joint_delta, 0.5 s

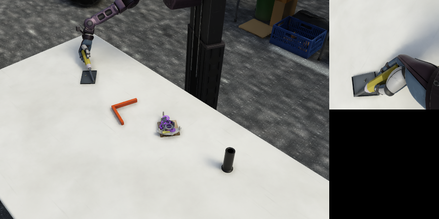R joints 30 29 -37 56 77 -50 64, 538 -149 47, 4 92 -40, 51 -36 -78, 21, tips 13 13 104, 20 45 105, 5 47 105, -9 37 47, -18 35 42. Torso joints 770. Base. Camera 693 1565 1164, -25 -70 -66, -94 34 1

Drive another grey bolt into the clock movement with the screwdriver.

R438532494621416546662485t495511498i499496499m499491496r500500500l500499501 B500500500
